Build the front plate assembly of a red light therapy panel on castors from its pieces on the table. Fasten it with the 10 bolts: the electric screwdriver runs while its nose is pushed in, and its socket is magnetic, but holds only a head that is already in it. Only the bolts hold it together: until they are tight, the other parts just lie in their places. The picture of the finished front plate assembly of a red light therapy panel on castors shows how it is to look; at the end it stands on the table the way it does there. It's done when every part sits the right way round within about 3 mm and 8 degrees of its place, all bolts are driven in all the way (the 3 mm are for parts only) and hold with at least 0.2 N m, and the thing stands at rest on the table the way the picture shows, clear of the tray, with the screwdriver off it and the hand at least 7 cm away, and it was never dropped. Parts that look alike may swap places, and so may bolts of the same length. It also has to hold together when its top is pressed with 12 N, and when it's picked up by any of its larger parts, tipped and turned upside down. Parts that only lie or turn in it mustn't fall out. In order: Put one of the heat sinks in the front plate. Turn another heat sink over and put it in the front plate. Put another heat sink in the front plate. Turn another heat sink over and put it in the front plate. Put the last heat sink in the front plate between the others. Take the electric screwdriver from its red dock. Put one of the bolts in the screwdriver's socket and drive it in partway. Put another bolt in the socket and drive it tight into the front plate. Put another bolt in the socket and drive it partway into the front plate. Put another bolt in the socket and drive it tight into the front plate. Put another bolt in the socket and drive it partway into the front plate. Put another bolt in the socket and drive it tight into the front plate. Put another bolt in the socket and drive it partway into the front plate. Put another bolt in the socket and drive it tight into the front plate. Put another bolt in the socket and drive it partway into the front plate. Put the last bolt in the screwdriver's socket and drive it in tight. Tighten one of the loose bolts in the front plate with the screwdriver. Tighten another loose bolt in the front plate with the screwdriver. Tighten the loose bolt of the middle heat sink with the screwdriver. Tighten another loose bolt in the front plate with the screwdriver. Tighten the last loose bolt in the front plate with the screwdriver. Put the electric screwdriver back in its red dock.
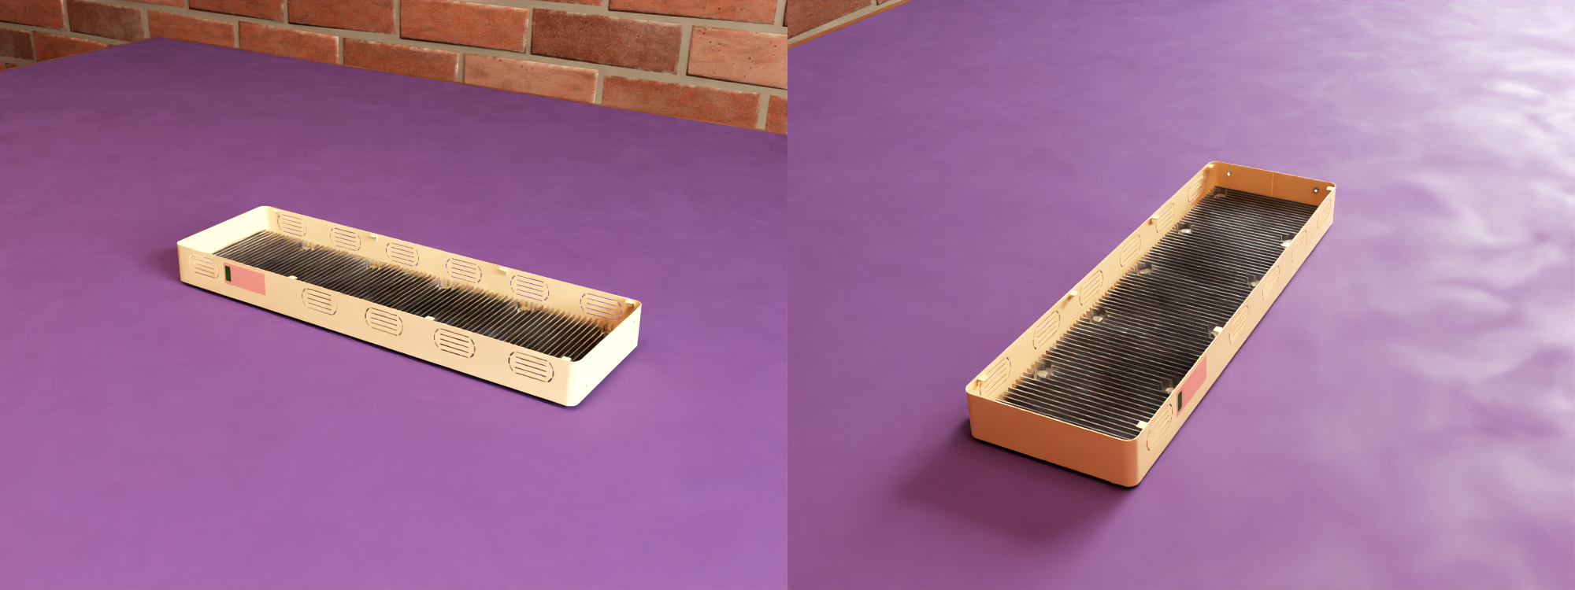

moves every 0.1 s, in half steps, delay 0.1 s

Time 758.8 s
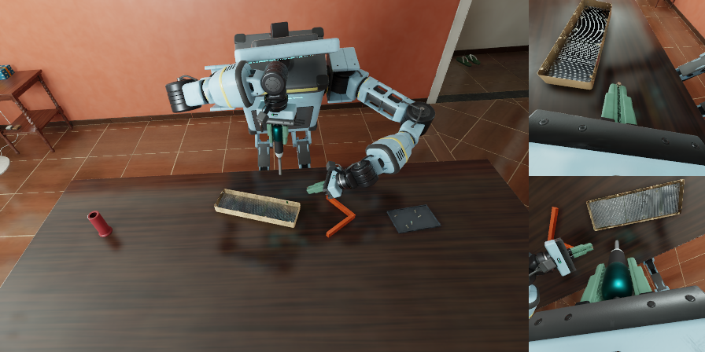C544 R502651445500600499404500526034e430614465 L525707443417551524532506595002e626664481

R560516498 L491488506516494529500
R554514499e550498499 L483492507509496519500
R546512501 L480494508504498508500
R533508501 L483496507502500504500
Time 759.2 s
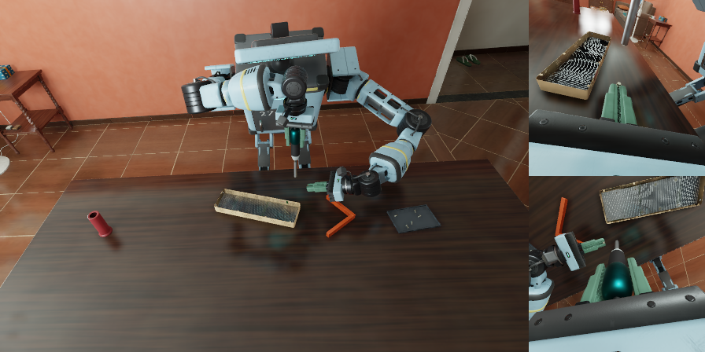C544 R515655445499600500404499527034e442615463 L524704444407528525527500596002e626673485

R522504501 L487500505
R513500499
hold
hold
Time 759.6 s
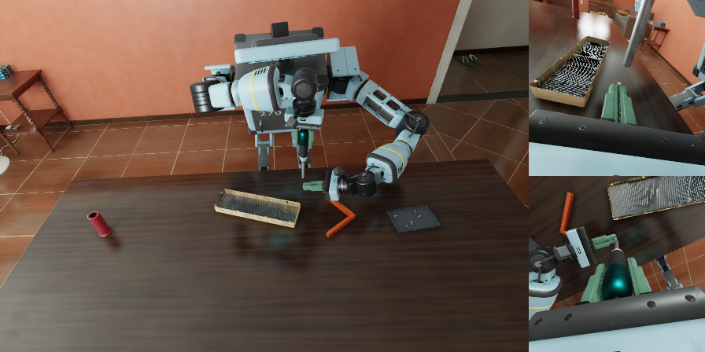C544 R521656445500600499404500526034e447615463 L521704445407526526527500596002e625674484

hold
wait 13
R500502500500504500500
R501512496500518500500
R502520494500532500500
